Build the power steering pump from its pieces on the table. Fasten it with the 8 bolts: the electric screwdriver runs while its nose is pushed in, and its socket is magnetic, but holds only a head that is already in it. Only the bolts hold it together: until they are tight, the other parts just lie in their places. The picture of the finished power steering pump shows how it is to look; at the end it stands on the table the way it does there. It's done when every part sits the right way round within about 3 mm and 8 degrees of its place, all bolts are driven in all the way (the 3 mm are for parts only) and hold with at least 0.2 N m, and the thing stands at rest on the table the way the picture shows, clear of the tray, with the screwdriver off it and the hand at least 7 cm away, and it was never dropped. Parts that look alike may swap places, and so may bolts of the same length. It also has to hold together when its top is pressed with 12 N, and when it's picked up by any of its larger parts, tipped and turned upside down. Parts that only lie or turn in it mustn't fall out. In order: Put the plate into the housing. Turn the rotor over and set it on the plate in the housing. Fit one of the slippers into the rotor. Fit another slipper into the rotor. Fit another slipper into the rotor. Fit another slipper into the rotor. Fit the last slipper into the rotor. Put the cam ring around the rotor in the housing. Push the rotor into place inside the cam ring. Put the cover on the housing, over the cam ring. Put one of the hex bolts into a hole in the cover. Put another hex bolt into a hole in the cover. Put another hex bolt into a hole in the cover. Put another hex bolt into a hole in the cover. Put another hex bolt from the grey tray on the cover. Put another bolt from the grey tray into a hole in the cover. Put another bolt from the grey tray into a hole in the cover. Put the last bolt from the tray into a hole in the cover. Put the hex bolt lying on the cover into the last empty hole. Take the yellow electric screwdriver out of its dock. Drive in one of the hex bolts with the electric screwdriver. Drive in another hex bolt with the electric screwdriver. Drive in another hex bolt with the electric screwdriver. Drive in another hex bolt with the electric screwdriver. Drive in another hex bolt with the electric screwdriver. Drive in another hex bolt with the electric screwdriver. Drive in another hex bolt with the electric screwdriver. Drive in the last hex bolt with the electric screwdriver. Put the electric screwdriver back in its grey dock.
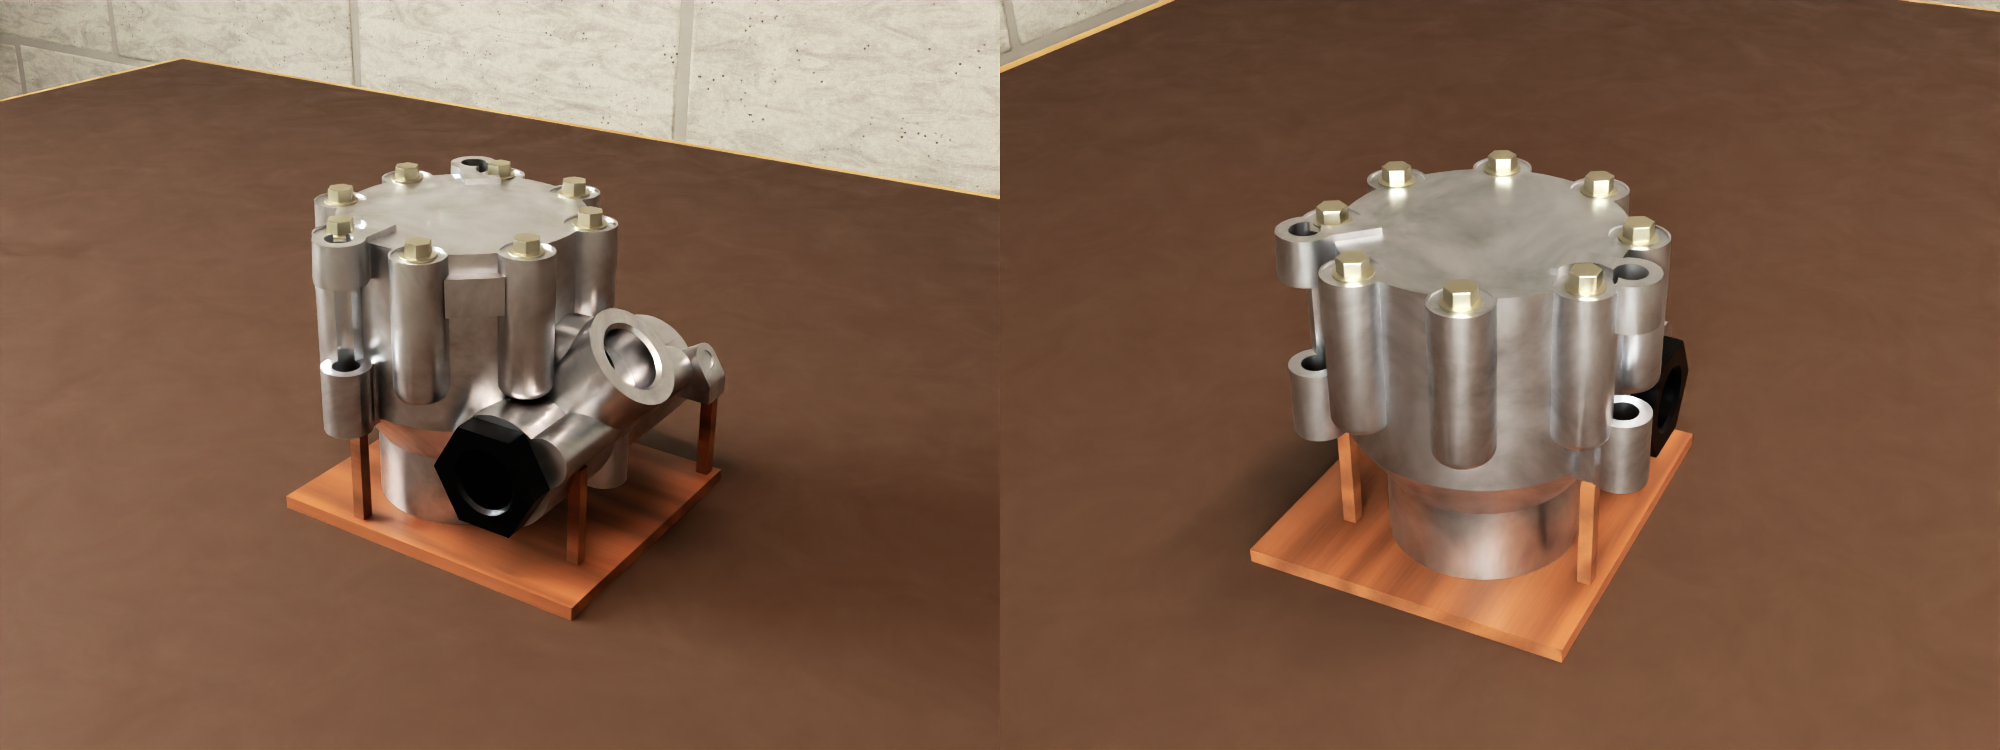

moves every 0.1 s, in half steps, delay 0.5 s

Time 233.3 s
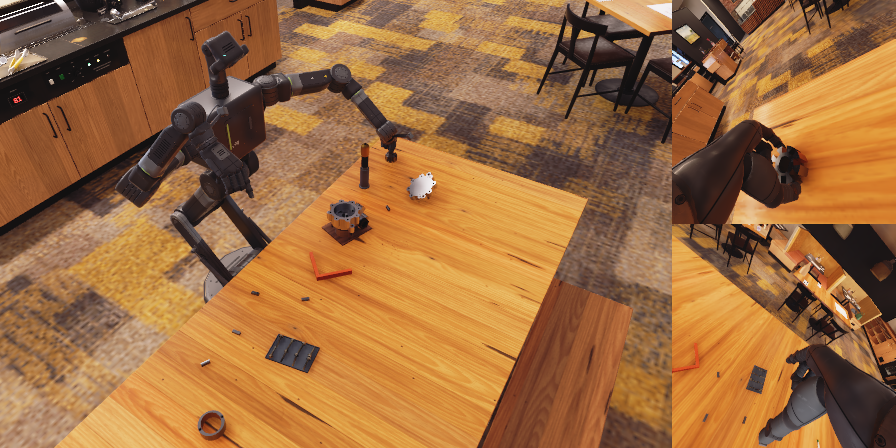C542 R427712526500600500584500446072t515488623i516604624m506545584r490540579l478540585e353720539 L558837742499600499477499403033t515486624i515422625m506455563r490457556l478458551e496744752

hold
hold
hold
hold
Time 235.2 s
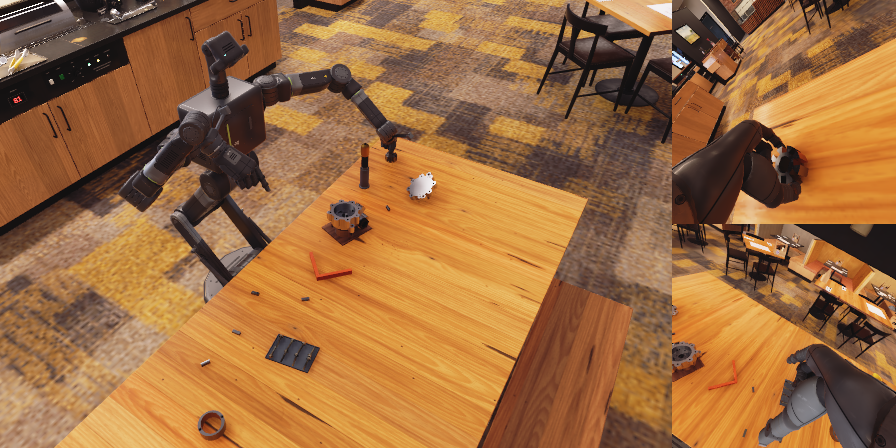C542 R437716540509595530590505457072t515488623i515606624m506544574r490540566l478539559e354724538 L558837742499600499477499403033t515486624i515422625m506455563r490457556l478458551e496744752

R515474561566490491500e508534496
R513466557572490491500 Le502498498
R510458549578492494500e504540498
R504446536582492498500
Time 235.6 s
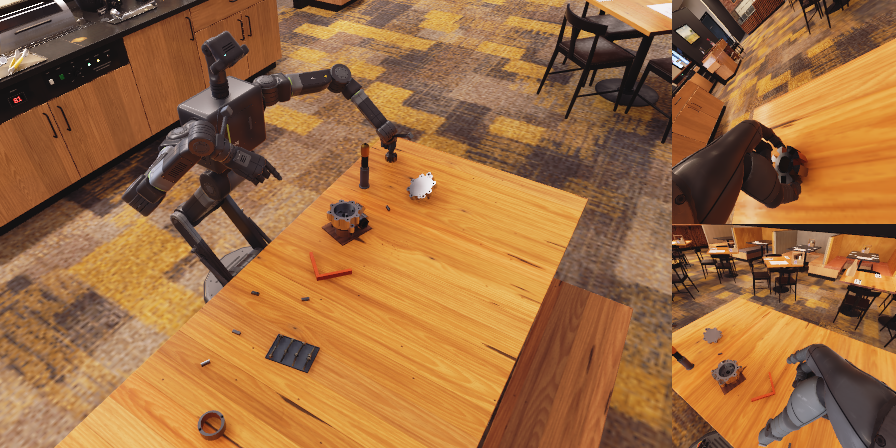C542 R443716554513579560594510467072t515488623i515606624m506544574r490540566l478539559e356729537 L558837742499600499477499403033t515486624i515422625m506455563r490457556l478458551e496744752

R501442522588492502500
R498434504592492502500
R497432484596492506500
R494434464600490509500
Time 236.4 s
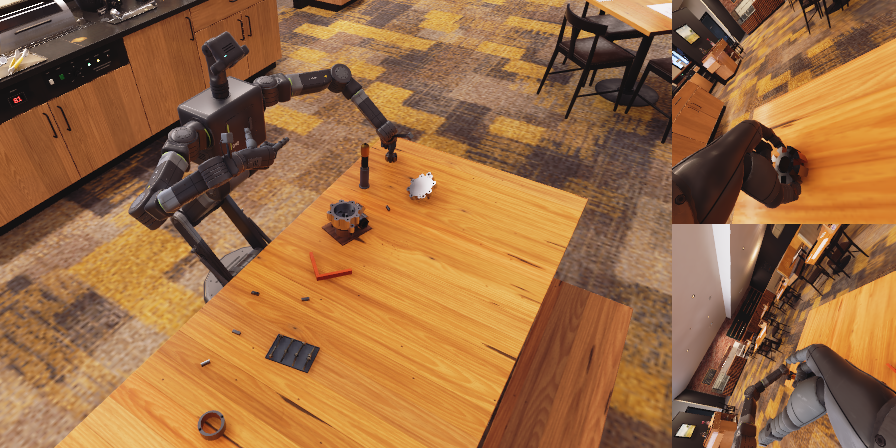C542 R446693568506483598597526499072t515488623i515606624m506544574r490540566l478539559e357742537 L558837742499600499477499403033t515486624i515422626m506455563r490457556l478458551e496744752

R533456439580508502500e508524502
R551480432579512514500e508520502
R563508433577512524500e510522504
R573538439574508535500e508524506
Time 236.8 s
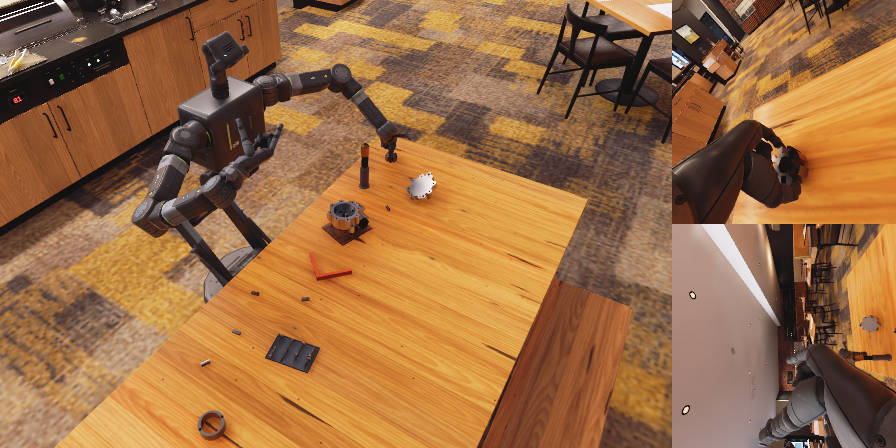C542 R443679556498426567594522527072t515488623i515606624m506544574r490540566l478539559e356752538 L558837742499600499477499403033t515486624i515422626m506455563r490457556l478458551e496744752

R580568452570504547500
R585594470565500557500
R588616496555496565500
R585632522547492570500e508506500
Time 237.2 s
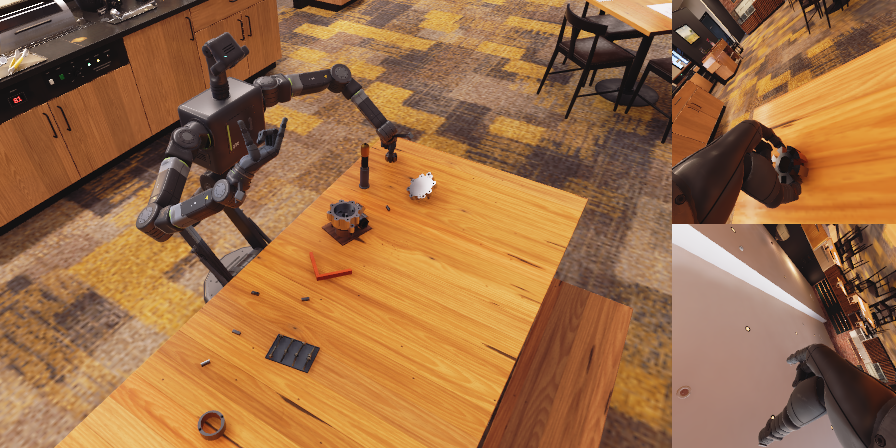C542 R453673541507402519594513530072t515488623i515606624m506544574r490540566l478539559e358756539 L558837742499600499477499403033t515486624i515422626m506455563r490457556l478458551e496744752

R574638535551484574500e510496498
R557628533565478569500e510490496
R531596517578484554500e506480494
R514578505580494542500e504480494
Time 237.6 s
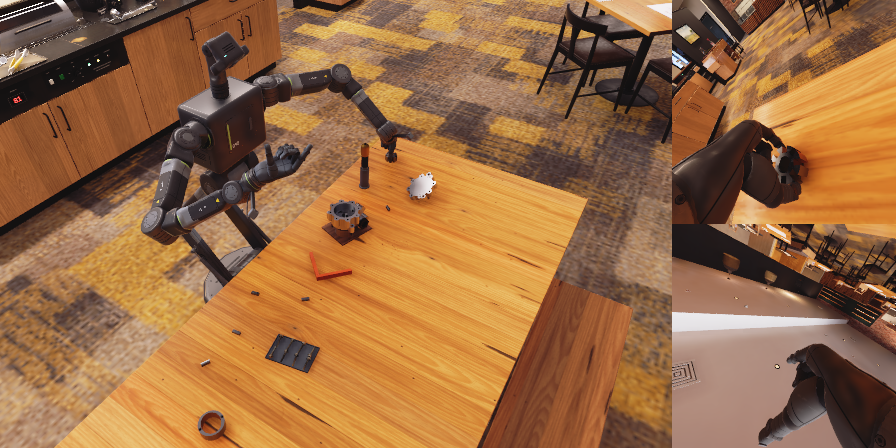C542 R471691533542412477587531539072t515488623i515606624m506544574r490540566l478539559e360761540 L558837742499600499477499403033t515486624i515422626m506455563r490457556l478458551e496744752

R504570502580502536500e502480494
R498566504577506534500e502480494
R492564508575510533500e502482496
R488560507573514531500e502482496
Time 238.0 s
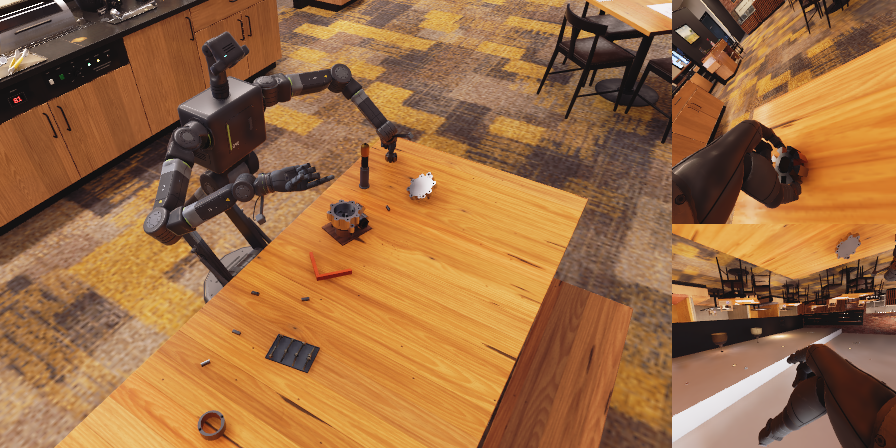C542 R484717537577454456563543564072t515488623i515606624m506544574r490540566l478539559e362759540 L558837742499600499477499403033t515486624i515422626m506455563r490457556l478458551e496744752

R484558509573518531500e502482496
R480556509571522529500
R477550511567524529500e502484496
R475546513563526527500
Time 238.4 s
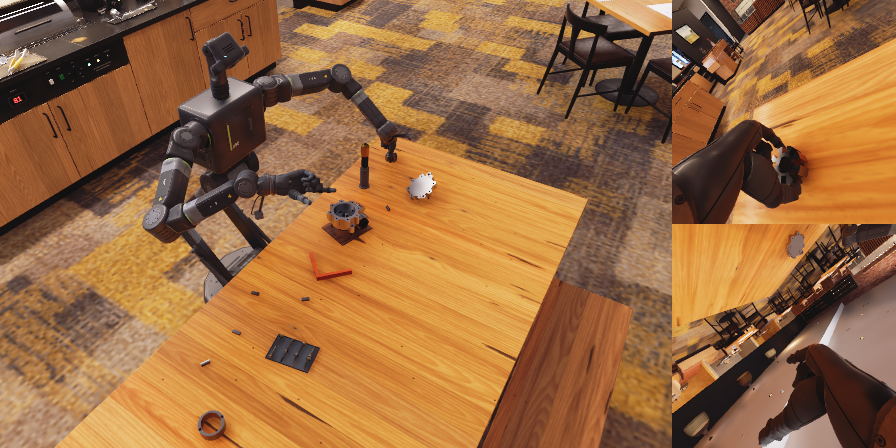C542 R485733538581501441558519580072t515488623i515606624m506544574r490540566l478539559e362756539 L558837742499600499477499403033t515486624i515422626m506455563r490457556l478458551e496744752

R471542511559530527500e500480496
R469540511555532525500
R469534511553534522500e500484498
R471530511549534522500
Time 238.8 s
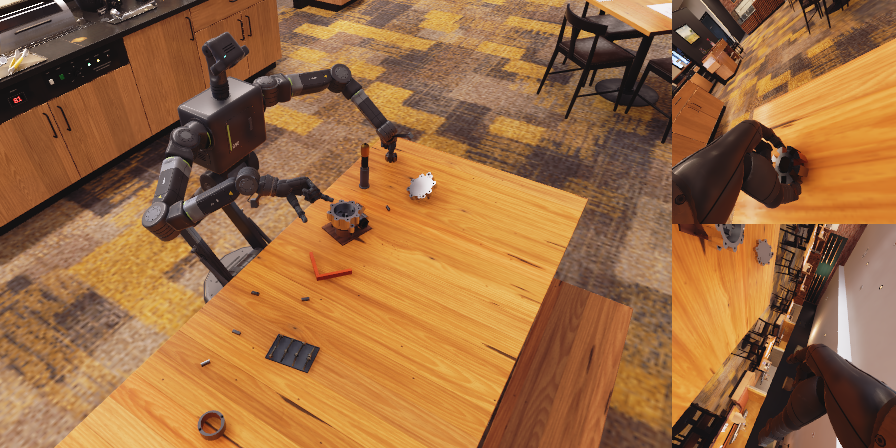C542 R481746540568545442567494574072t515488623i515606624m506544574r490540566l478539559e363753538 L558837742499600499477499403033t515486624i515422626m506455563r490457556l478458551e496744752

R471526511545534520500e500484498
R472524509541534520500
R472520509537534518500
R474516507535534516500e500488498
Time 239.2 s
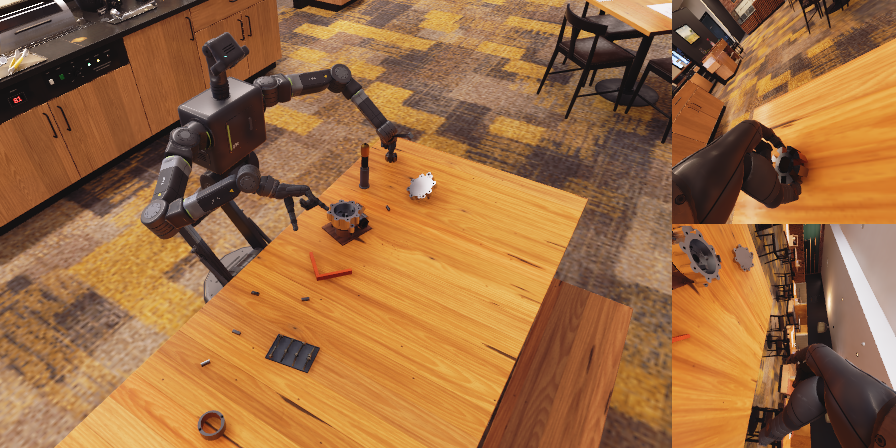C542 R475756543546575453583482554072t515488623i515606624m506544574r490540566l478539559e363750538 L558837742499600499477499403033t515486624i515422626m506455563r490457556l478458551e496744752

R476514507531532513500
R476512505527532513500
R478510505525530513500e500490500
R480508505522528511500
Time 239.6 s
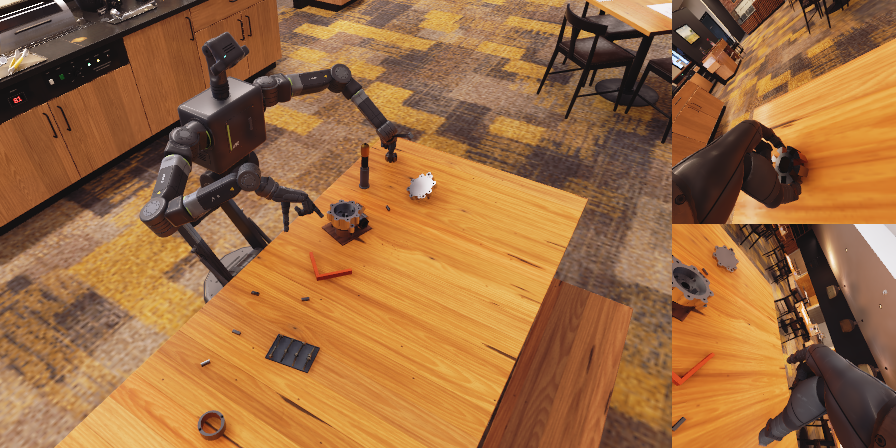C542 R469762545526592469595483528072t515488623i515606624m506544574r490540566l478539559e363748537 L558837742499600499477499403033t515486624i515422626m506455563r490457556l478458551e496744752

R482508503520524511500
R484508503516522509500
R486504501514520507500
R488502501510518506500e500490498
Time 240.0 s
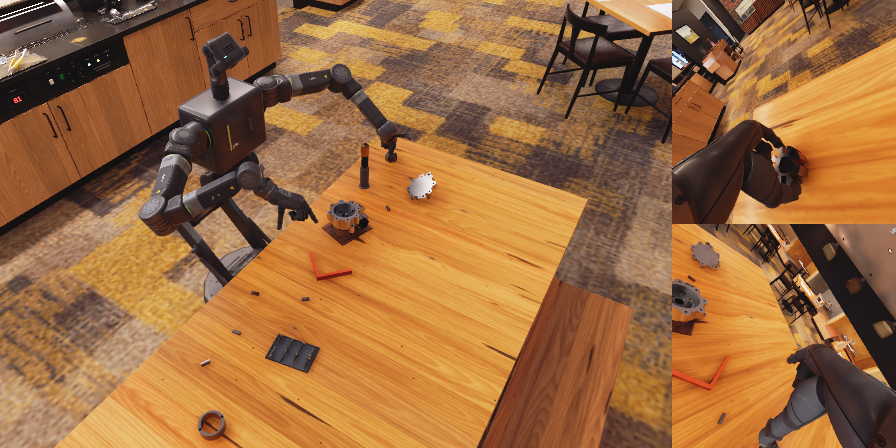C542 R464765547512598484599488503072t515488623i515606624m506544574r490540566l478539559e363746537 L558837742499600499477499403033t515486624i515422626m506455563r490457556l478458551e496744752

R490502502508514506500
R492500502508510504500
R494500502506506502500
hold
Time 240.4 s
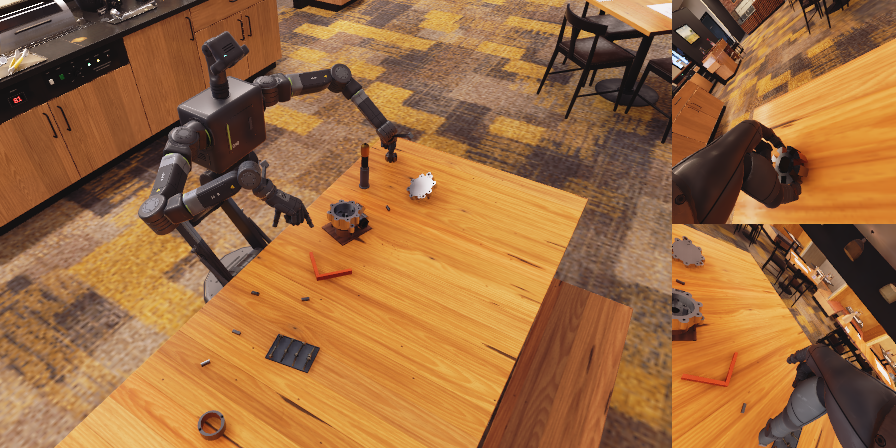C542 R461766548504600495599495487072t515488623i515606624m506544574r490540566l478539559e363746537 L558837742499600499477499403033t515486624i515422626m506455563r490457556l478458551e496744752

R496500500500502500500
hold
hold
hold
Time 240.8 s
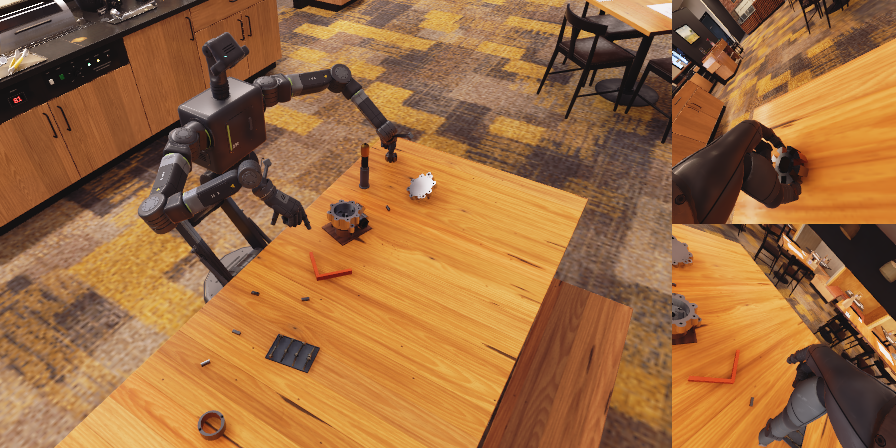C542 R460767548501600500598499479072t515488623i515606624m506544574r490540566l478539559e363744537 L558837742499600499477499403033t515486624i515422626m506455563r490457556l478458551e496744752

hold
hold
hold
Lt501485498
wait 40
R500498502502498494500 L498496500
R504498504507496484500 L498492500
R508498506509492476500 L498486500
R510498508511490470500t500501500i500499500 L498478500
R510498510512488465500t500506502i500494502 L500470500
